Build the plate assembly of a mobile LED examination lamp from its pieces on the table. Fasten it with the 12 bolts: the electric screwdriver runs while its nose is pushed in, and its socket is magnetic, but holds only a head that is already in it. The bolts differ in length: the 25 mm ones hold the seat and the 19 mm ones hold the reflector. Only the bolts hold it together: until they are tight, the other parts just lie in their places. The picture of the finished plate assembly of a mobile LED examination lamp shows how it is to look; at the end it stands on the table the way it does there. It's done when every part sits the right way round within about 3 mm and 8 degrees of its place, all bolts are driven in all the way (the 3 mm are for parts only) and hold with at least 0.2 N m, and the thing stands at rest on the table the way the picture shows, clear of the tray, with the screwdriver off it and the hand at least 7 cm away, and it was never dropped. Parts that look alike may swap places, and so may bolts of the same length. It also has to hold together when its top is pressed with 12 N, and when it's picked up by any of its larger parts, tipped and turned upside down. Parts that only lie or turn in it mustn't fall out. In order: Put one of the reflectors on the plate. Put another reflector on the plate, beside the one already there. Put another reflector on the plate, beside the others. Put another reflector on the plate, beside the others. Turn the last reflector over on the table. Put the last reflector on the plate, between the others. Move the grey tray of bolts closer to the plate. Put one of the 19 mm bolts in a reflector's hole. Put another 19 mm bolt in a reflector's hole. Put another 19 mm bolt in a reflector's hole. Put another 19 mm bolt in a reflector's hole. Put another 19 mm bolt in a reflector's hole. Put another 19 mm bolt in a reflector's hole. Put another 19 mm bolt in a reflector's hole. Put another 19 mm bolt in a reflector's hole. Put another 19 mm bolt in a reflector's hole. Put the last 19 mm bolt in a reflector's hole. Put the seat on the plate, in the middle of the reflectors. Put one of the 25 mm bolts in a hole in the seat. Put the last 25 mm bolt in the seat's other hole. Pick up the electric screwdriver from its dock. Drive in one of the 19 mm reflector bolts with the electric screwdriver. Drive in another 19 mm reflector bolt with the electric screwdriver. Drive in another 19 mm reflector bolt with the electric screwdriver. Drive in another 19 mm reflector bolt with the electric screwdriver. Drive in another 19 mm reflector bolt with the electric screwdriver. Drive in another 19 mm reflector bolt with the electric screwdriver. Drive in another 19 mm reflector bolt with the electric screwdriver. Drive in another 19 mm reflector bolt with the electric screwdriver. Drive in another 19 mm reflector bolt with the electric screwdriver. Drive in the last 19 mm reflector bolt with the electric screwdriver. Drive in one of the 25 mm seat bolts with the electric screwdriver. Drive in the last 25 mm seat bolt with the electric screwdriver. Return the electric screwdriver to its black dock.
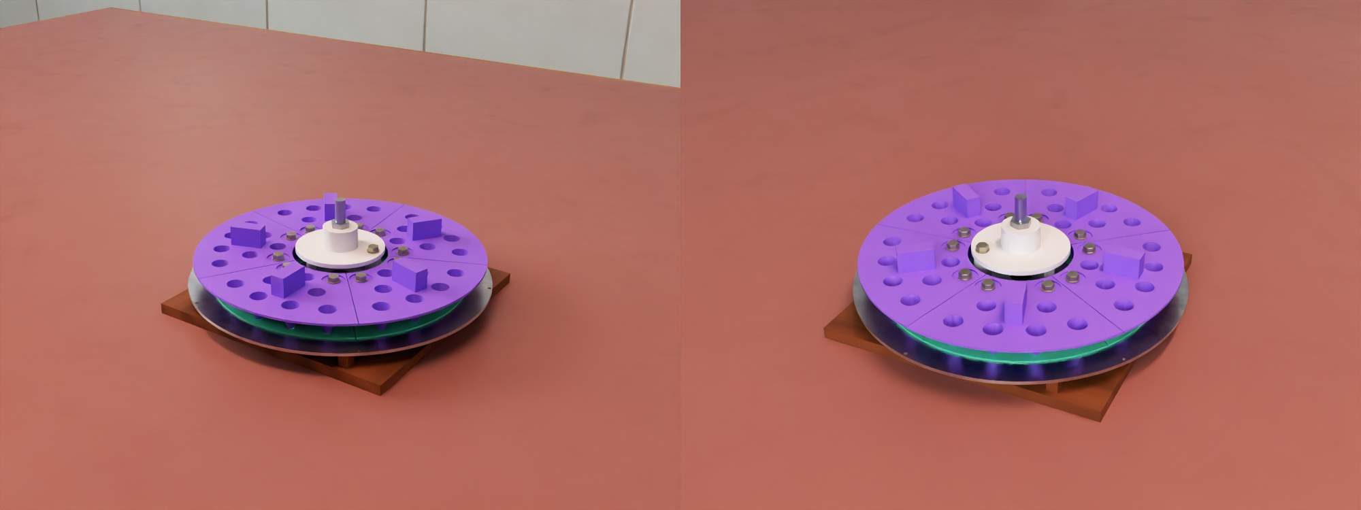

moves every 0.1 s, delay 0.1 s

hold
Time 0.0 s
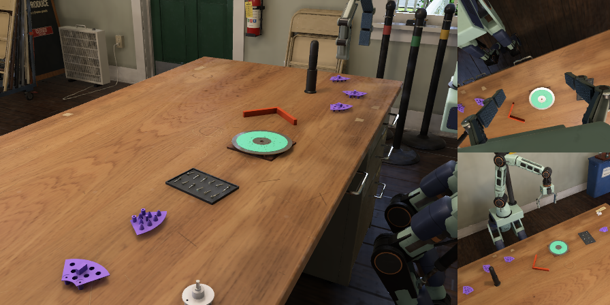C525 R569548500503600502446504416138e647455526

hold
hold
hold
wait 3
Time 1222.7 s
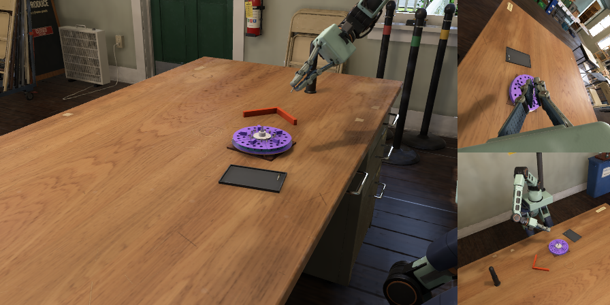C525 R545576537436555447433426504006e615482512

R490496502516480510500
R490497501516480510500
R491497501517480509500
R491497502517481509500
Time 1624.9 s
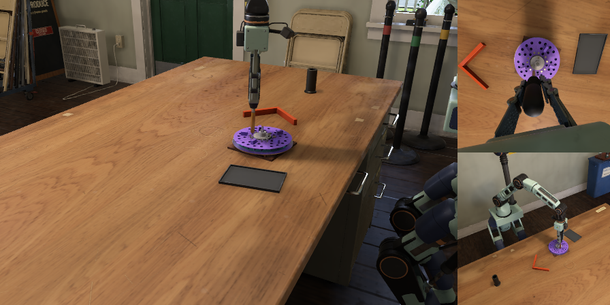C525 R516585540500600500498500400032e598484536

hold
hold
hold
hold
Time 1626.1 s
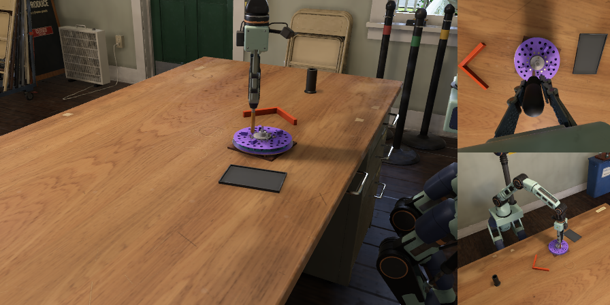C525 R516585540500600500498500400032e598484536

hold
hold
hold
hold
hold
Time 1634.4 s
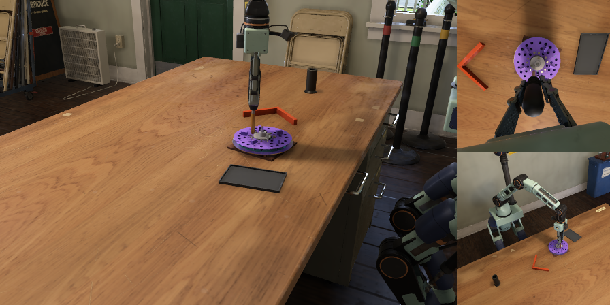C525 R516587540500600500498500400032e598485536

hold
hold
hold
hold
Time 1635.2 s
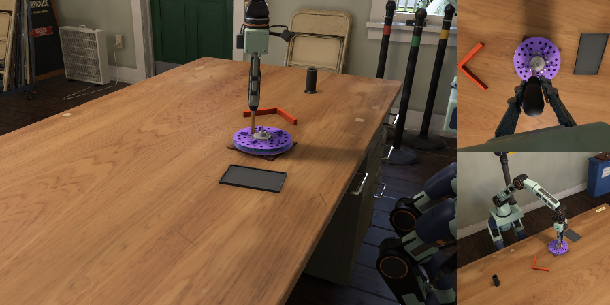C525 R516587540499600500498500400032e598485536

hold
R500504500
hold
hold
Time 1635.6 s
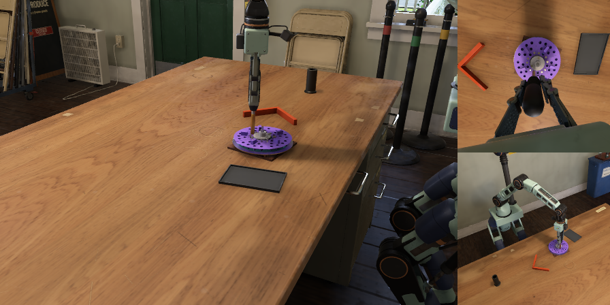C525 R516587540500600500498500400032e598485536

hold
R501504501
hold
R501504500
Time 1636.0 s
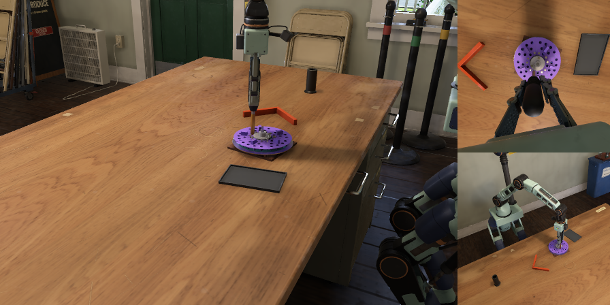C525 R516587540500600500498500400032e598485536

hold
hold
hold
R501503501
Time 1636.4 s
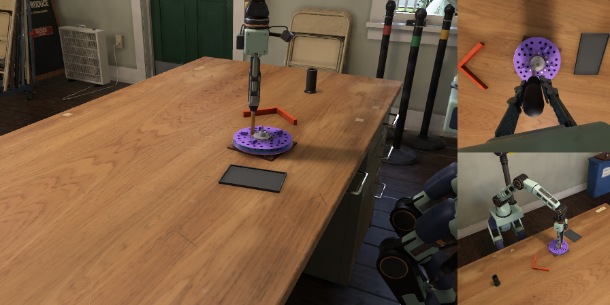C525 R516587540499600500498500400032e598485536

R501501501
R501499501
hold
R501501500
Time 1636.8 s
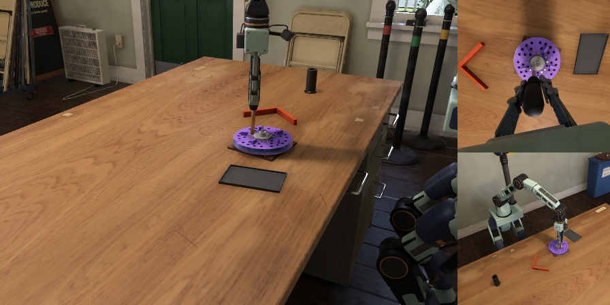C525 R516587540499600500498500400032e598484536

hold
hold
hold
hold
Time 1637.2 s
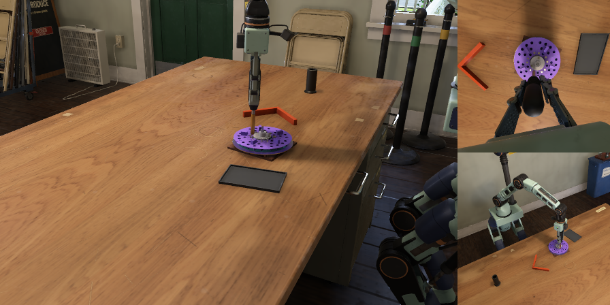C525 R516587540499600500498500400032e598484536

hold
hold
hold
hold
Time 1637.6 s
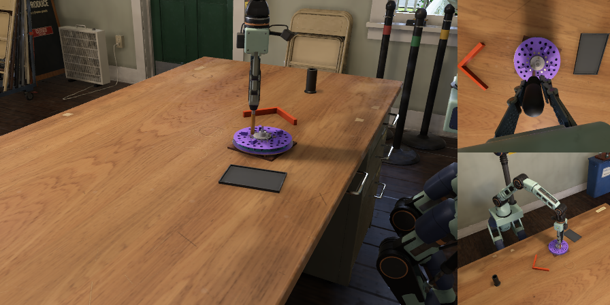C525 R516587540499600500498500400032e598484536

hold
hold
hold
hold
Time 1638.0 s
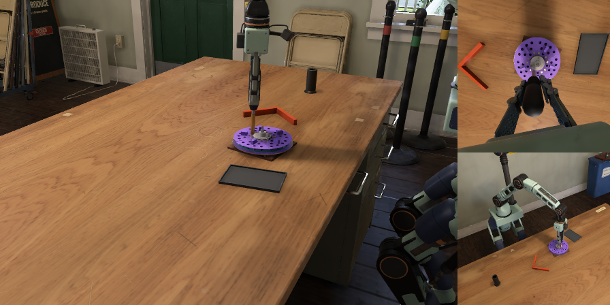C525 R516587540499600500498500400032e598484536

hold
hold
hold
hold
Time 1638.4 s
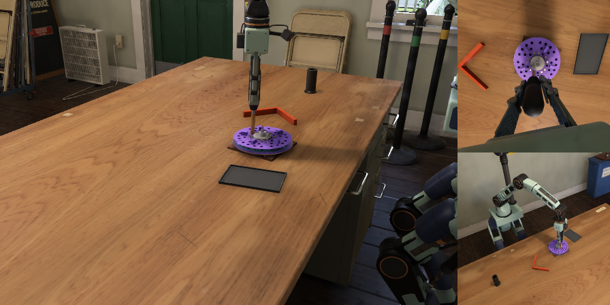C525 R516587540499600500498500400032e598484536

hold
hold
hold
hold
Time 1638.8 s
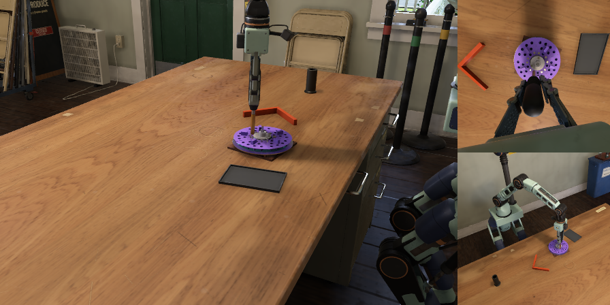C525 R516587540499600500498500400032e598484536

hold
hold
hold
hold
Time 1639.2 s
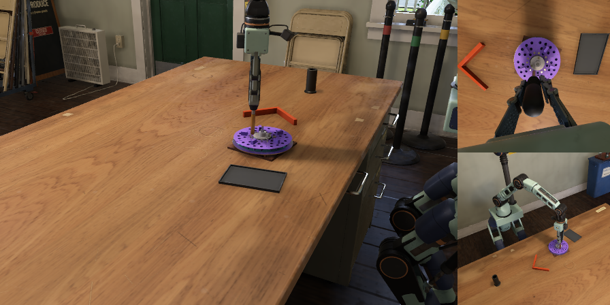C525 R516587540499600500498500400032e598484536

hold
hold
hold
hold
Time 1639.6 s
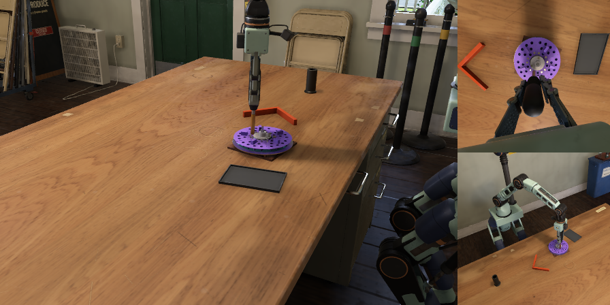C525 R516587540499600500498500400032e598484536

hold
hold
hold
hold
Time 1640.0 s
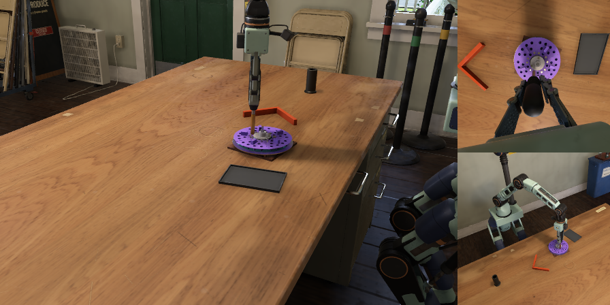C525 R516587540499600500498500400032e598484536

hold
hold
hold
hold
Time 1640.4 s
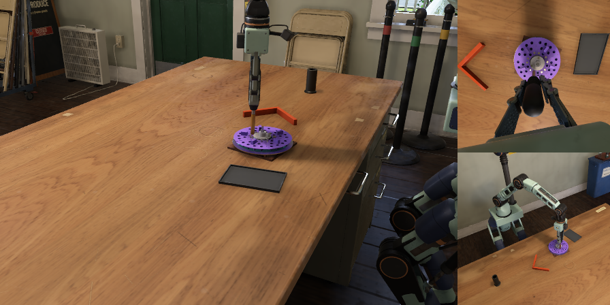C525 R516587540499600500498500400032e598484536

hold
hold
hold
hold
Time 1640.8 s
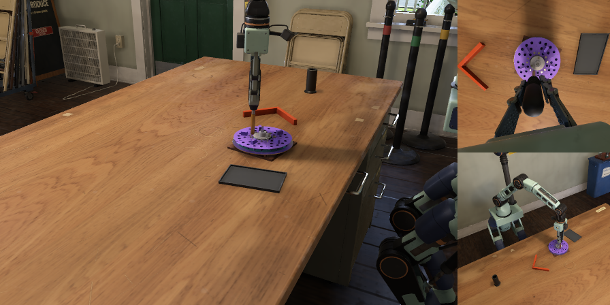C525 R516587540499600500498500400032e598484536

hold
hold
hold
hold
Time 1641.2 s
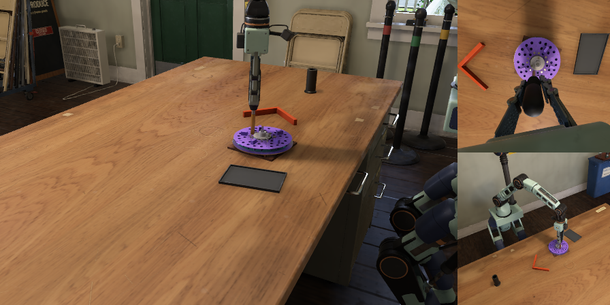C525 R516587540499600500498500400032e598484536

hold
hold
hold
hold
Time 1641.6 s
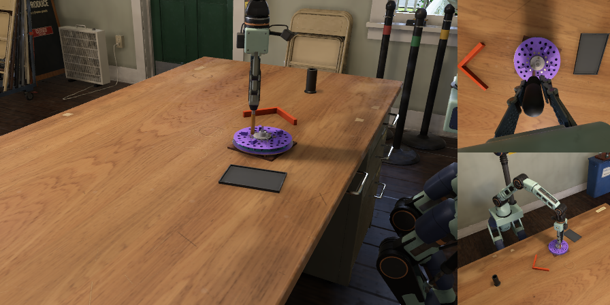C525 R516587540499600500498500400032e598484536

hold
hold
hold
hold
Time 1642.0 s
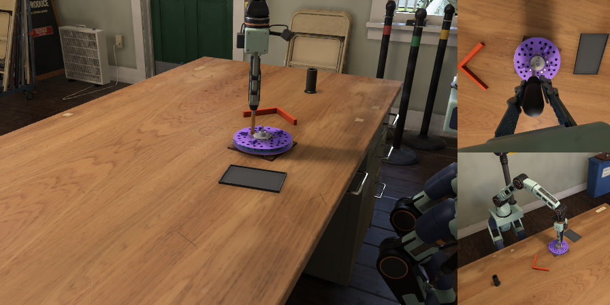C525 R516587540499600500498500400032e598484536

hold
hold
hold
hold
hold
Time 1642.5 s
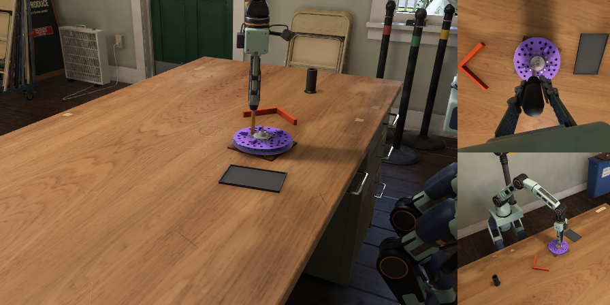C525 R516587540499600500498500400032e598484536

hold
hold
hold
hold
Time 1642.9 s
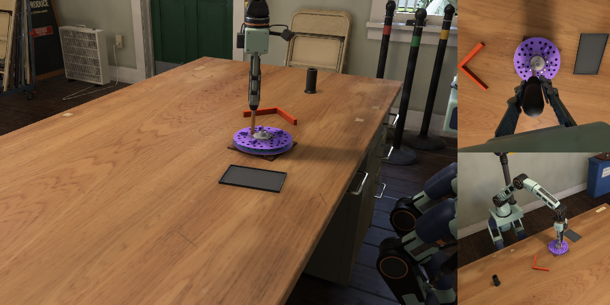C525 R516587540499600500498500400032e598484536

hold
hold
hold
hold
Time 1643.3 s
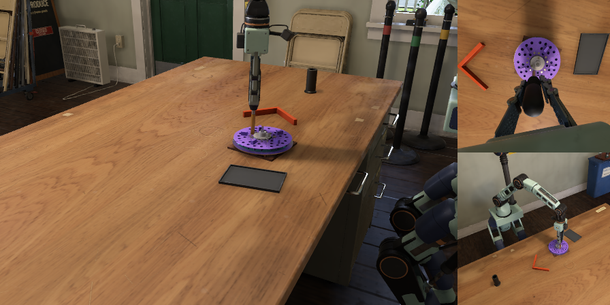C525 R516587540499600500498500400032e598484536

hold
hold
hold
hold
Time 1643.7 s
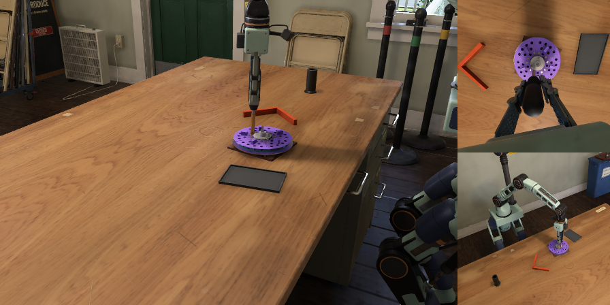C525 R516587540499600500498500400032e598484536

hold
hold
hold
hold
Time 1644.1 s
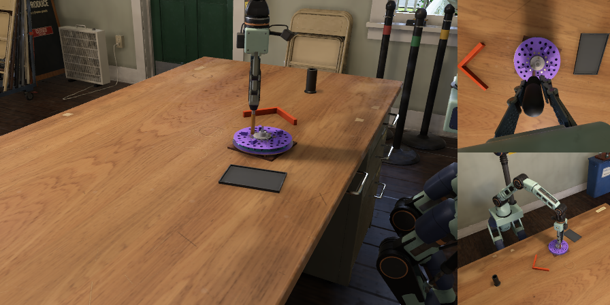C525 R516587540499600500498500400032e598484536

hold
hold
hold
hold
hold
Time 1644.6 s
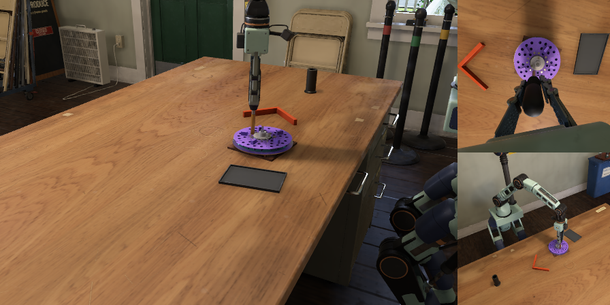C525 R516587540499600500498500400032e598484536

hold
hold
hold
hold
hold
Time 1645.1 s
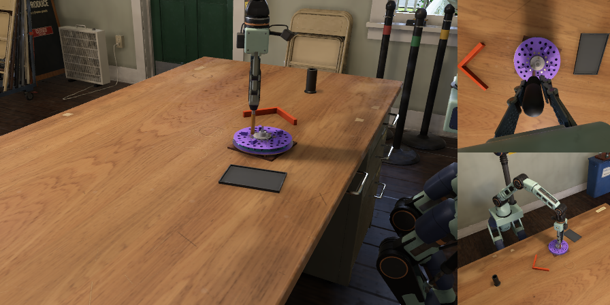C525 R516587540499600500498500400032e598484536

hold
hold
hold
hold
hold
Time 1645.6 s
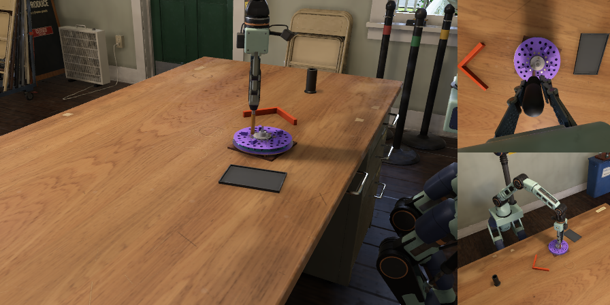C525 R516587540499600500498500400032e598484536

hold
hold
hold
hold
